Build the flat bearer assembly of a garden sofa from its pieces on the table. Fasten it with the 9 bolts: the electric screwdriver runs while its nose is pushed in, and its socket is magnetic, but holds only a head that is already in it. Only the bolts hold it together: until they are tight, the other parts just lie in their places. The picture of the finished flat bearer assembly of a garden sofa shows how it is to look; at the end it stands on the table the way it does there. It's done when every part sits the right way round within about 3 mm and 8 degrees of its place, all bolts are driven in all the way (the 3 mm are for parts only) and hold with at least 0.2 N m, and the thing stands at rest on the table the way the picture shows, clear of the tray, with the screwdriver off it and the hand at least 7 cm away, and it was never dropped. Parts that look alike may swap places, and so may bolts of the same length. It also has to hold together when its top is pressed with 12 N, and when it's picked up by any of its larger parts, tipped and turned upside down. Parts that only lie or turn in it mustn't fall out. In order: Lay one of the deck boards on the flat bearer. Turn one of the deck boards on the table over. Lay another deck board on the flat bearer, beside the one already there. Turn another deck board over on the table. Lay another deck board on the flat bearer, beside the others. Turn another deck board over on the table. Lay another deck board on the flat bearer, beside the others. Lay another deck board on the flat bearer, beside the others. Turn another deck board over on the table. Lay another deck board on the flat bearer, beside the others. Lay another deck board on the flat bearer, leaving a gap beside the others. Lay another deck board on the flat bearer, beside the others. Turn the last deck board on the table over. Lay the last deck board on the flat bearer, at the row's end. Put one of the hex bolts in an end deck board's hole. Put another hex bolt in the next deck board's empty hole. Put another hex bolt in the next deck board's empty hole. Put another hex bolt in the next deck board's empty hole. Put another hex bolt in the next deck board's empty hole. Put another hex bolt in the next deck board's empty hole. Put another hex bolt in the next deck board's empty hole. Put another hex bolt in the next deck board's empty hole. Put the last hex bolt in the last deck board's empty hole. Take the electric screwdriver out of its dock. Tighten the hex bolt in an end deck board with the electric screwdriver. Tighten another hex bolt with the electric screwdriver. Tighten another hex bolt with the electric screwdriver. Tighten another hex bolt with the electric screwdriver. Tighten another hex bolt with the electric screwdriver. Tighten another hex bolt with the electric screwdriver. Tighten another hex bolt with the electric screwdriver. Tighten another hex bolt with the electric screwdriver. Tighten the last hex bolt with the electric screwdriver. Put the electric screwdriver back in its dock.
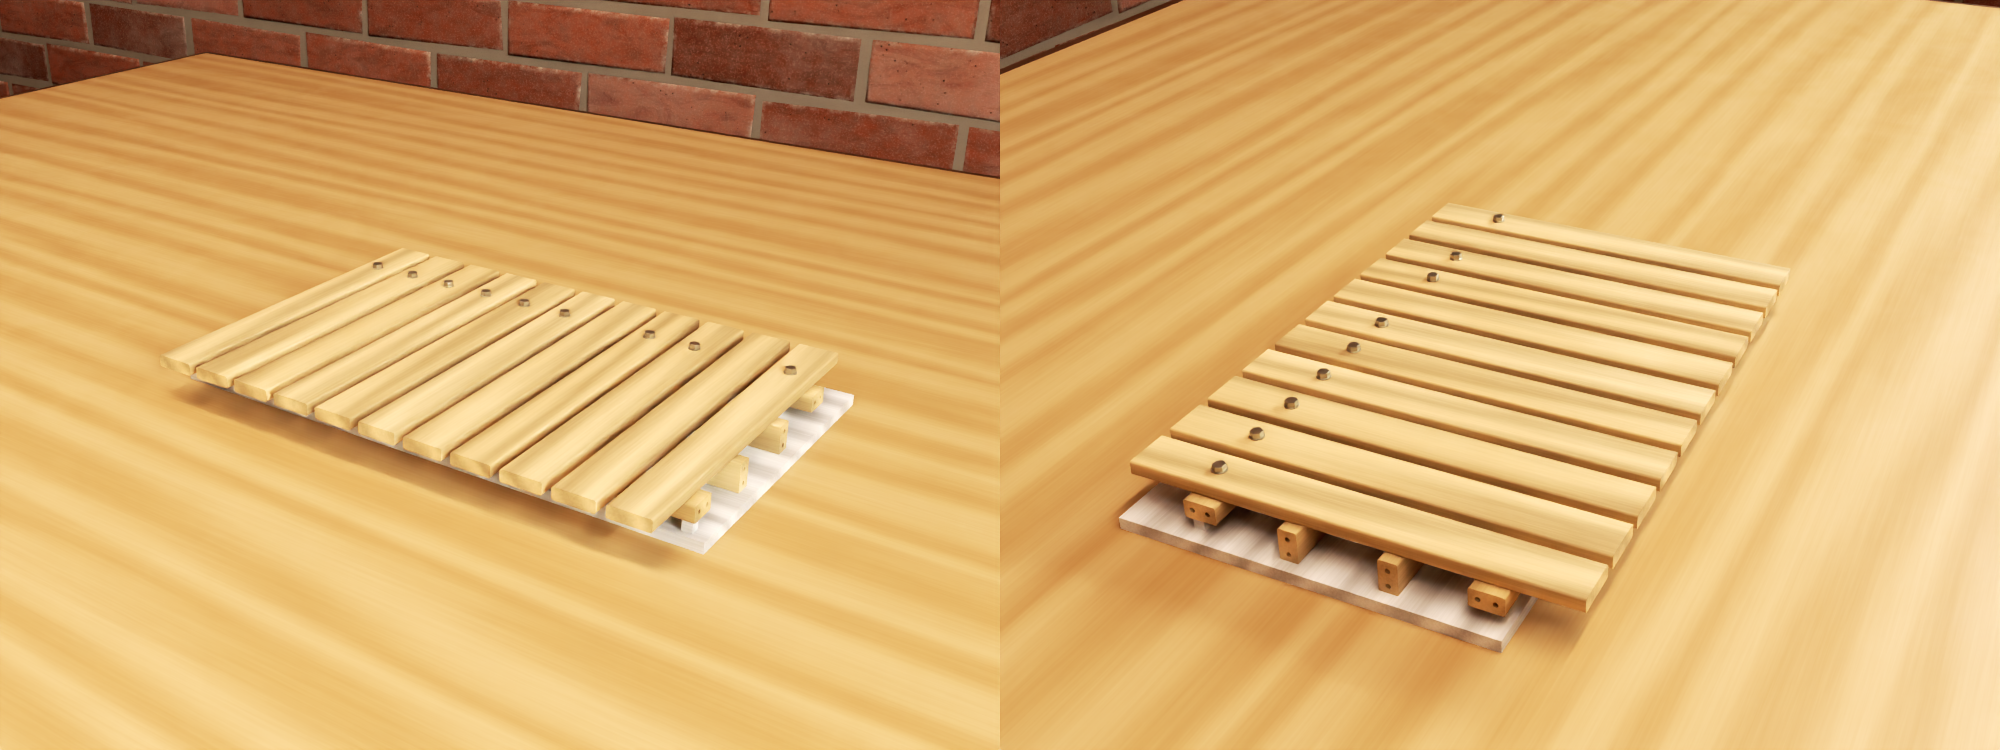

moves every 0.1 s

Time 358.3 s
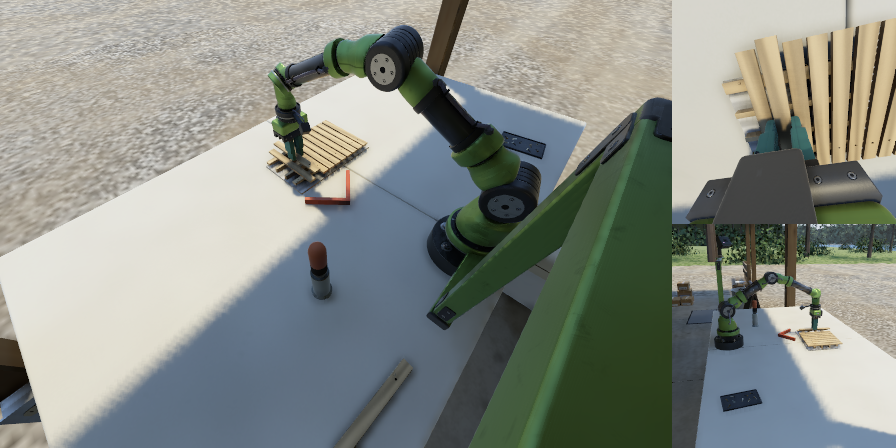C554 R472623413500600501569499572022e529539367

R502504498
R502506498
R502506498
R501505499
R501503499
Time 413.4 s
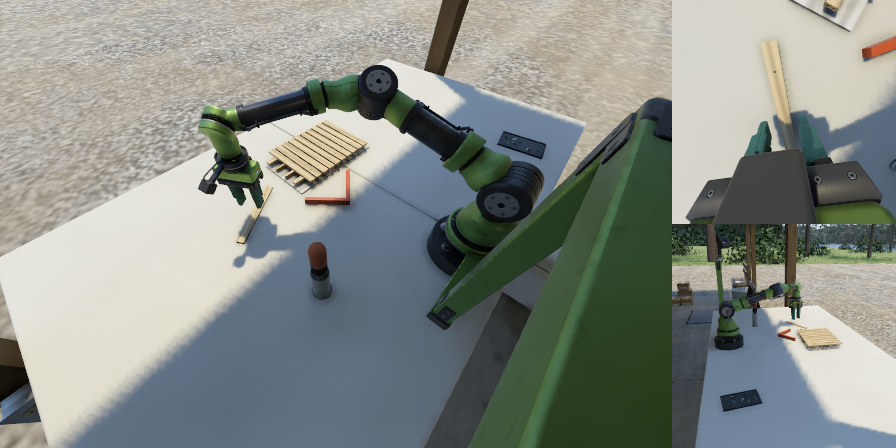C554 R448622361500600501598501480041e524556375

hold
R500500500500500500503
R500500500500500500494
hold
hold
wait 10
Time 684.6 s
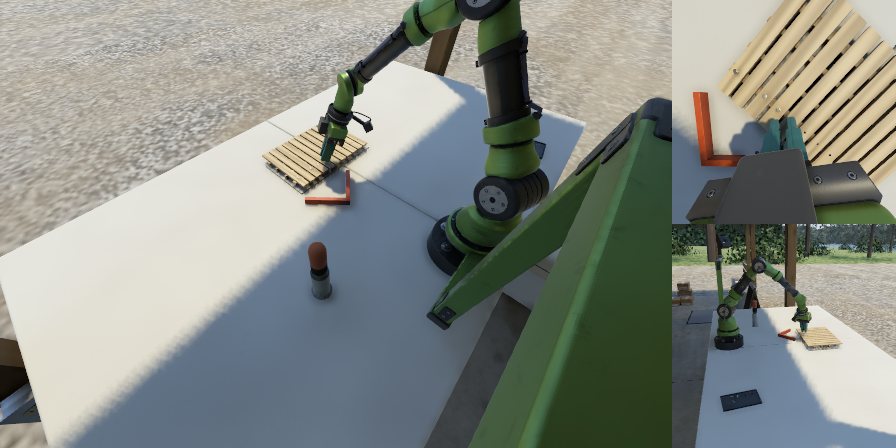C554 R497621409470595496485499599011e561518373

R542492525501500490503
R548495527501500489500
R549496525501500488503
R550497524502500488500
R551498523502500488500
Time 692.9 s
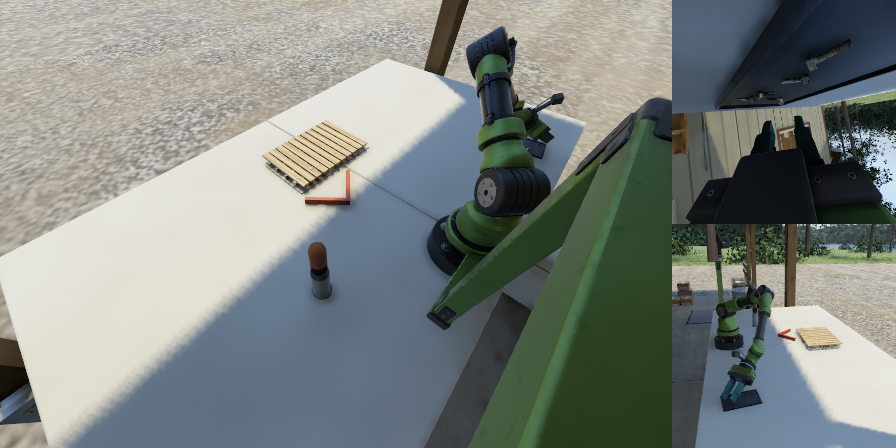C554 R689624442586549513485501599030e586549403

R500504500
R499507501500500500486
R499510501
R499511501501500500488
R500509501
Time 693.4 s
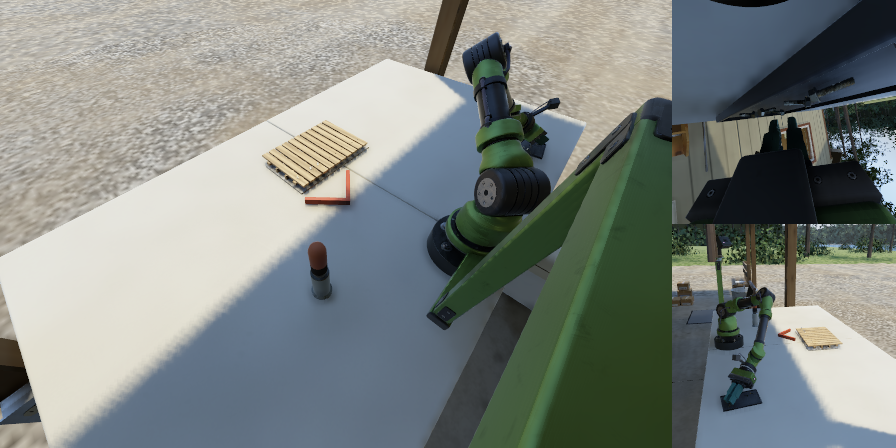C554 R689628442586549513485501599012e586552405

R500507501500500500500
R500504500
R500502500
hold
R500501500
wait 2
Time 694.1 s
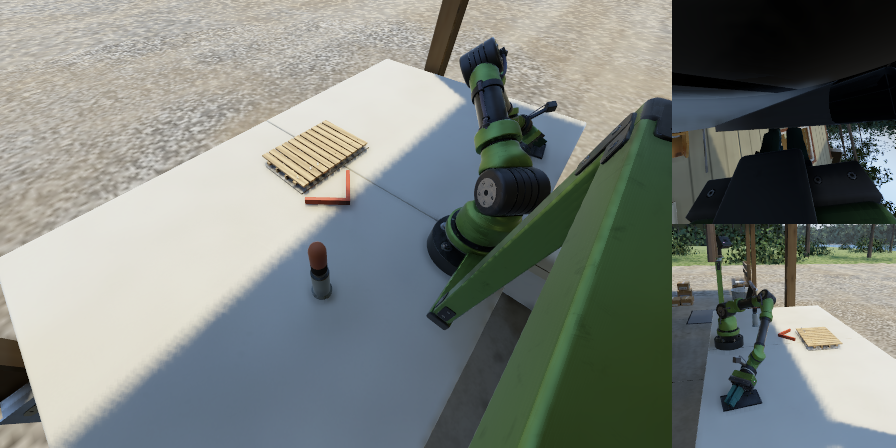C554 R689630443586549513485501599012e585554405

hold
R500501499500500500488
hold
hold
hold
hold
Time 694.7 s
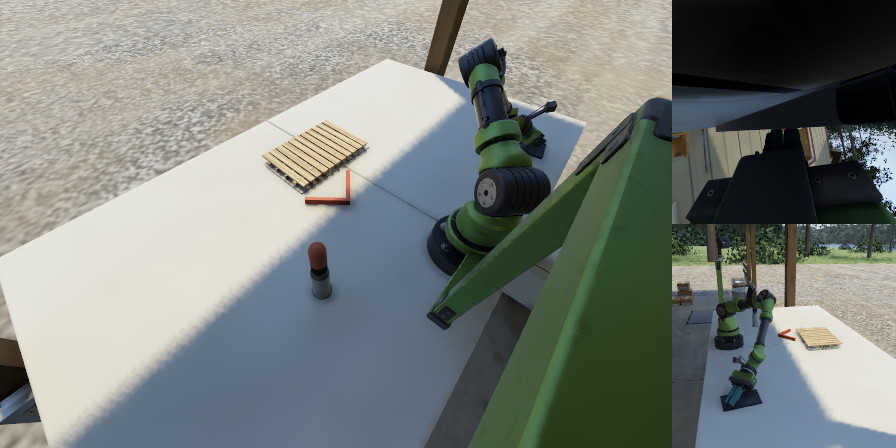C554 R689630442586548513485500599006e585555405

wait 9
R500499500
R498494500500500501500
R492489502500500502500
R481485504499500504500
R468485506499500507500
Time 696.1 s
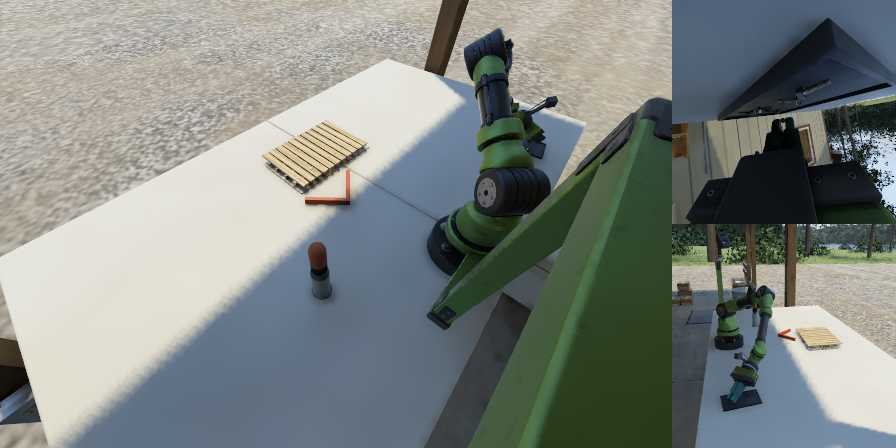C554 R685626443585551513484501599006e585548403

R456488508499500510500
R449491510498500511500
R447493509498500511500
R446494508498500512500
R444495507498500512500
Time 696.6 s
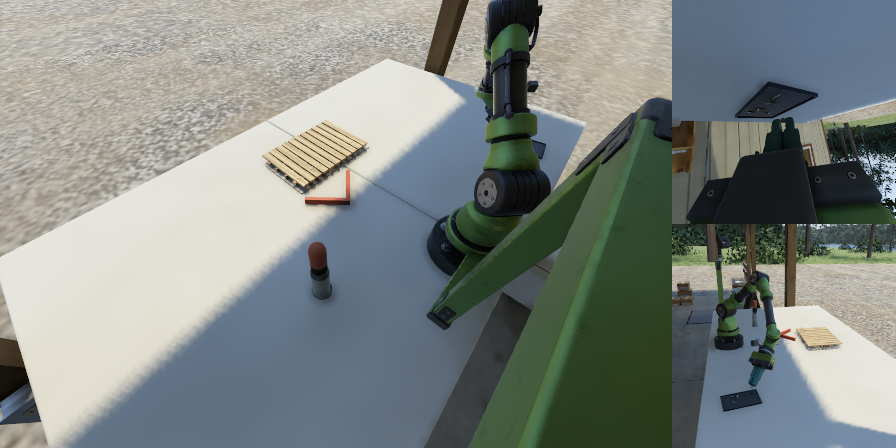C554 R659621448574567512484500599006e583531393

R444495506498501512500
R443497505498501512500
R443497504498500511500
R443497502498500511500
R443498500498500512500
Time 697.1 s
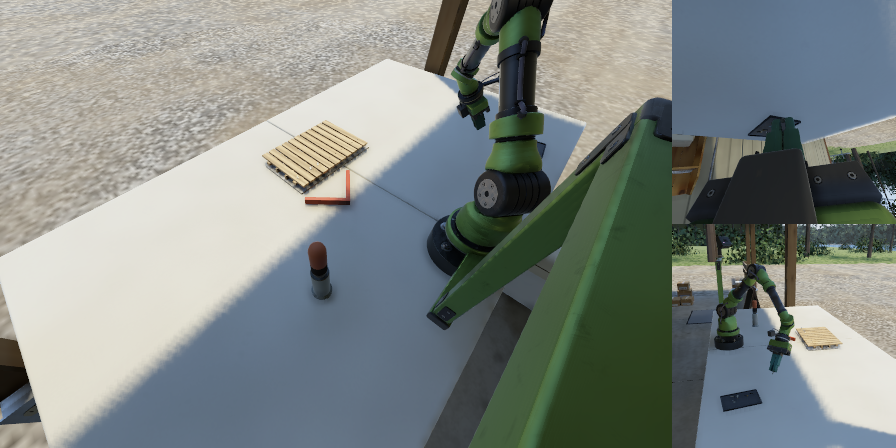C554 R628618450558581509484500599006e580524386

R443498498499500512500
R444499497498500512500
R444499496498500512500
R445498496498500512500
R445497494498500511500
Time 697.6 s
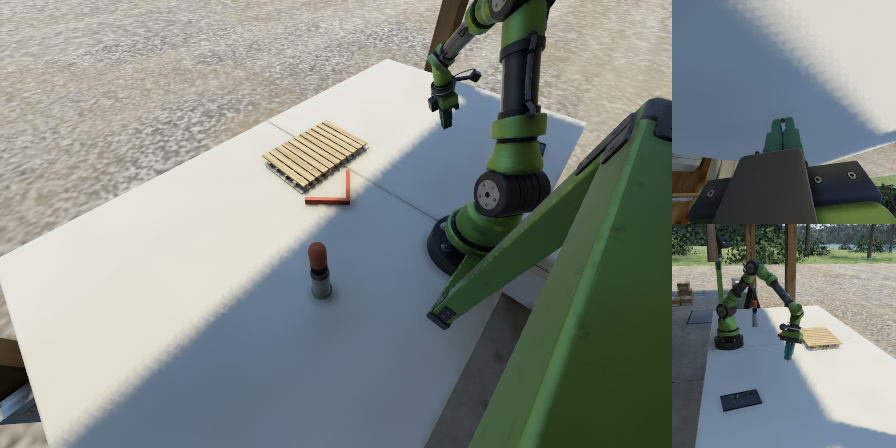C554 R601618448542591507484500599006e577520381

R445497493498500511500
R445498491499501512500
R445498489498501512500
R445499488498500512500
R445499487498500512500
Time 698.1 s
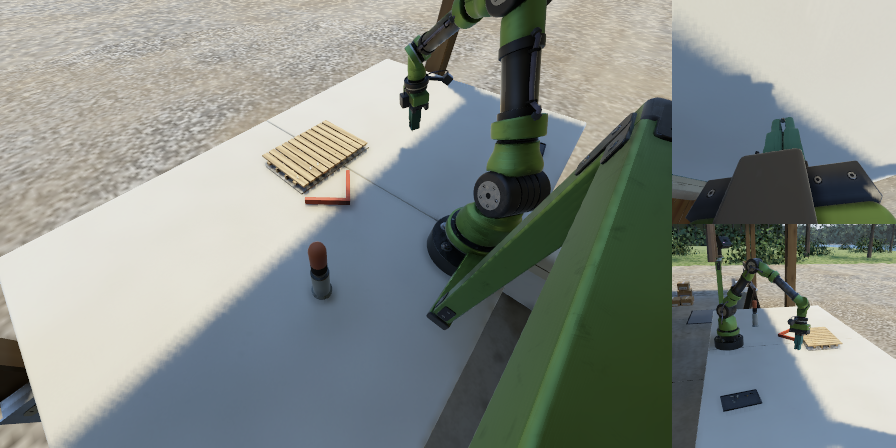C554 R569616443520598503485500599006e574518378

R445499486498500512500
R444499485498500512500
R445499483499500513500
R445499481499500513500
R446499479498500513500
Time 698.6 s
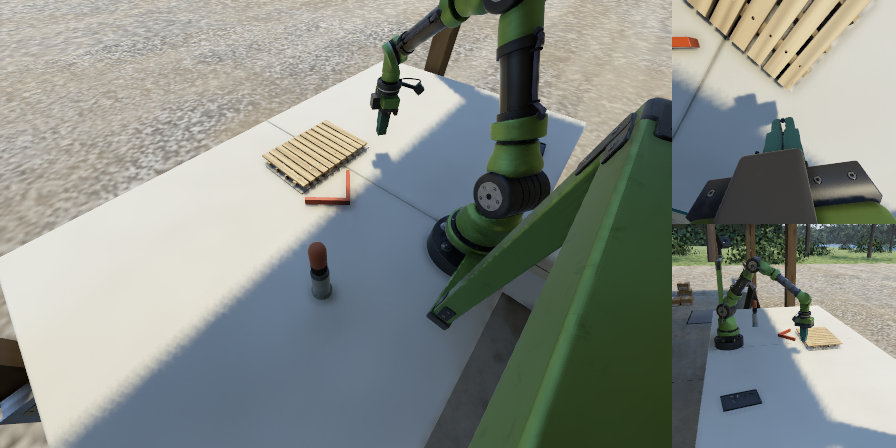C554 R539616434497600500485499599006e571517375

R447500478498500513500
R448501478498500513500
R449503478498500512500
R451504477498500512500
R458506478499500511500
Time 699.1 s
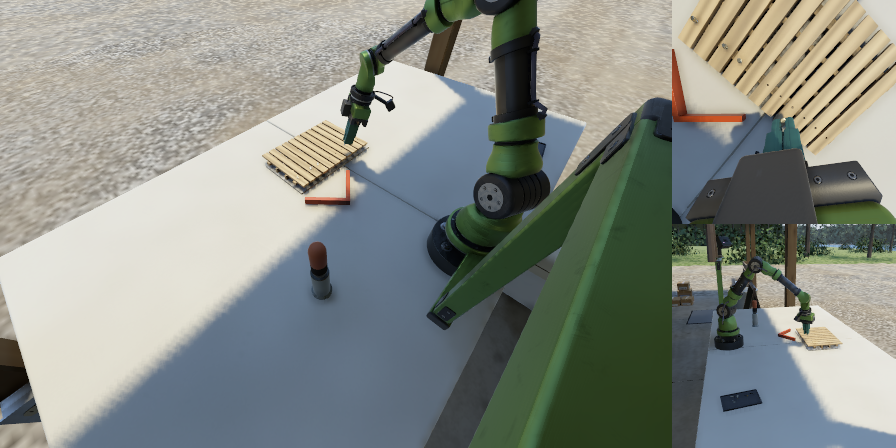C554 R514617423477597497485500599006e567517375

R469509484499500509500
R481510491499500506500
R492509496
R498506498
hold
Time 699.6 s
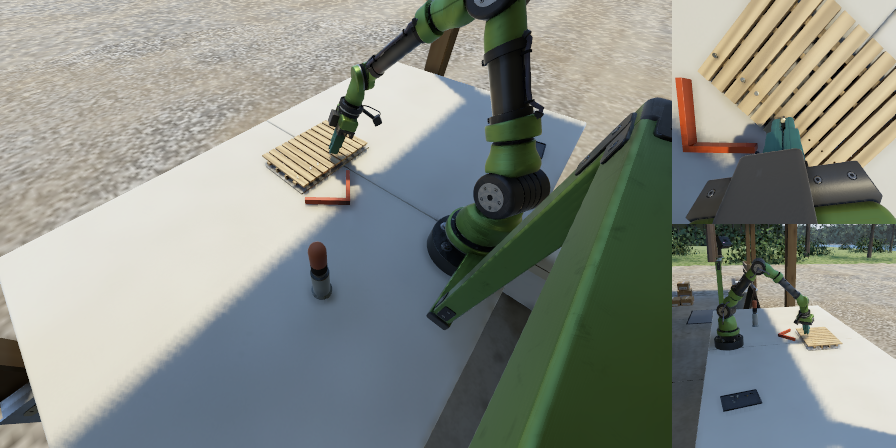C554 R502621416466594495485500599006e566519377

hold
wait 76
R500501500
R499503500
R499505500
R500506500500500501500
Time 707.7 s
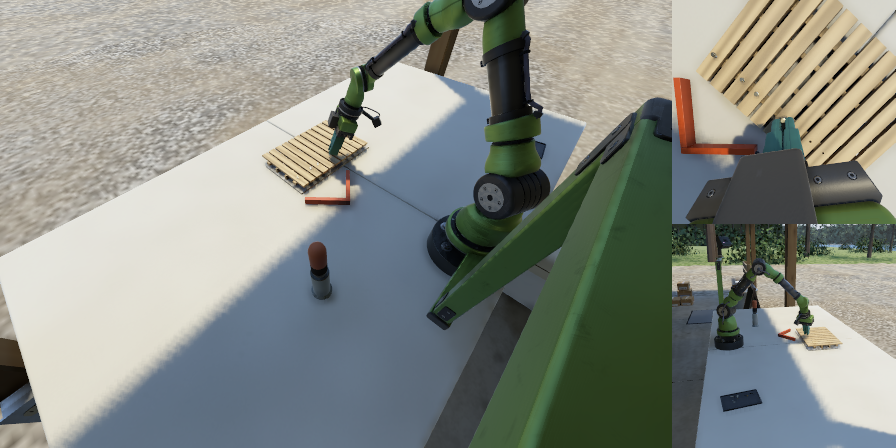C554 R502622416466594495485500599006e565520377

R500506500
R500505500
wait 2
R500500501
R500500500
R500501500
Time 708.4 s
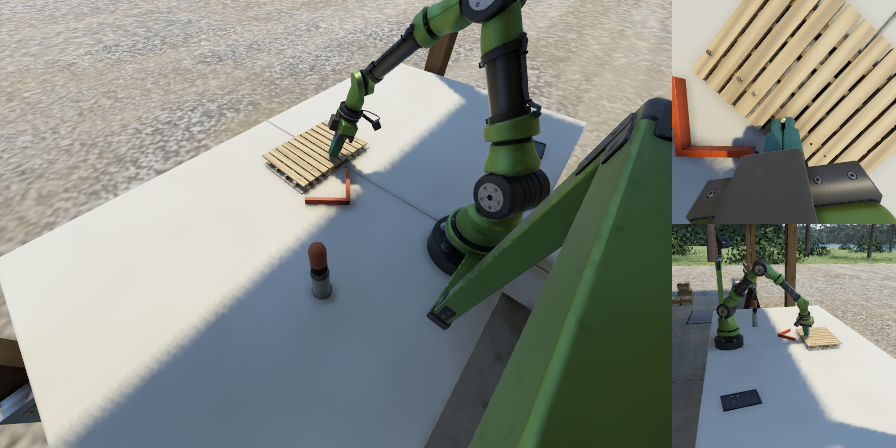C554 R502624416465594495485499599006e565521379

R501501500
hold
R500501500
hold
R500501500
hold
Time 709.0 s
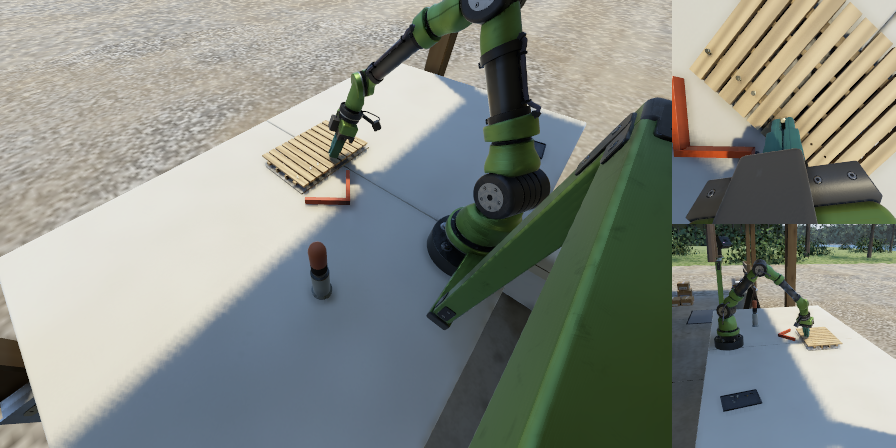C554 R502625417465594495485499599006e565521379

hold
hold
hold
R500500500500500500515
R500500500500500500505
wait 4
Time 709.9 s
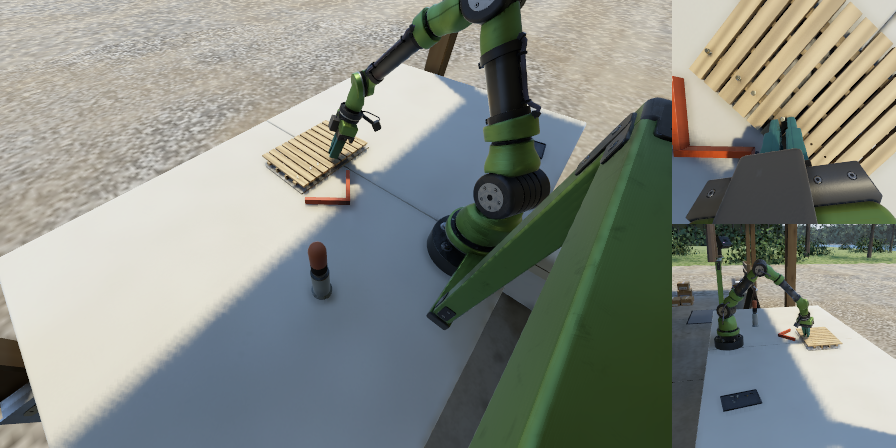C554 R502625417465594495485499599011e565521379

hold
hold
hold
hold
hold
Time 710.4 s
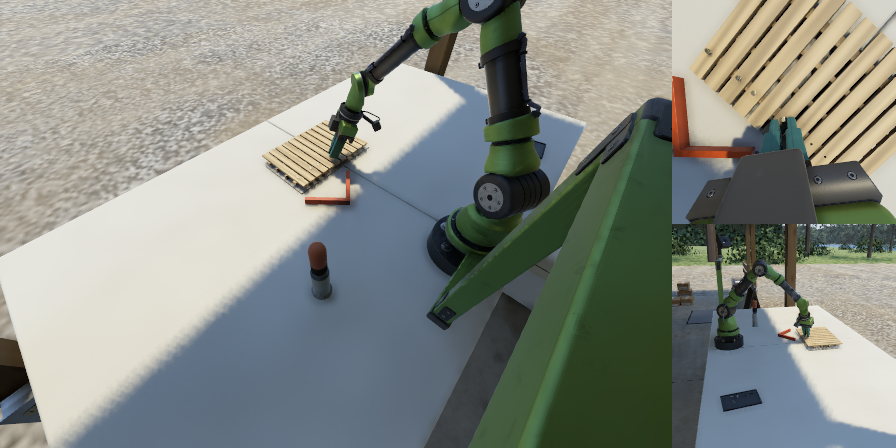C554 R502625417465594495485499599011e565521379

hold
hold
hold
hold
hold
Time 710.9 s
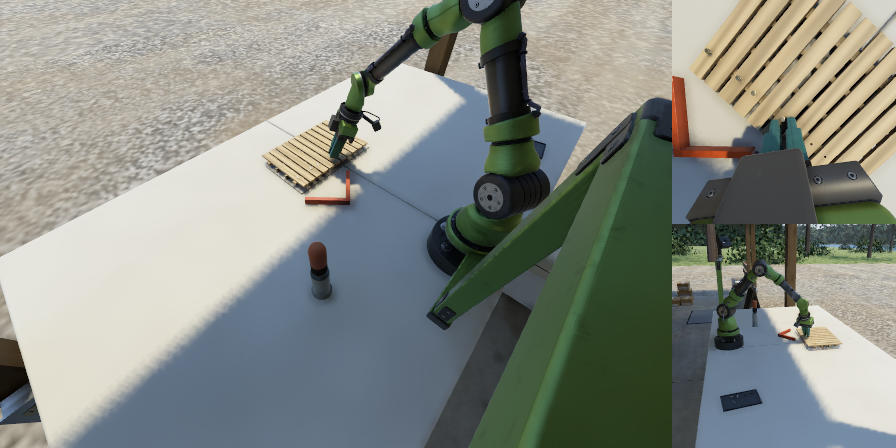C554 R502625417465594495485499599011e565521379

hold
hold
hold
hold
hold
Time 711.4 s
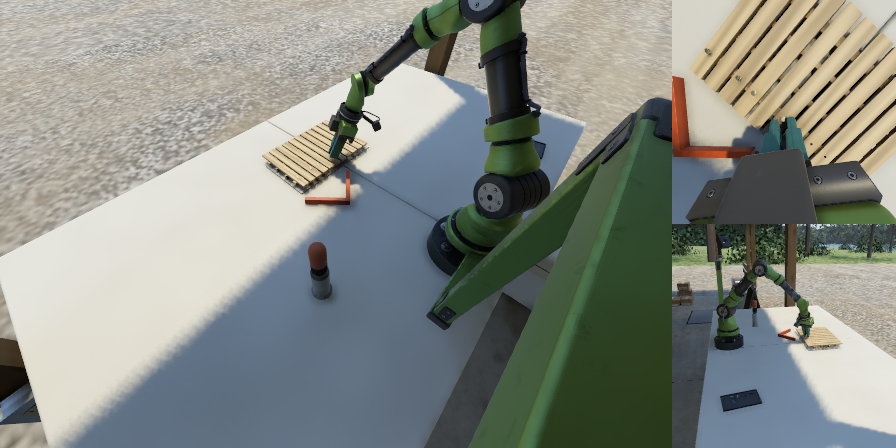C554 R502625417465594495485499599011e565521379

hold
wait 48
R500498500
R501495501
R506491503500501499500
R515488508500504498500
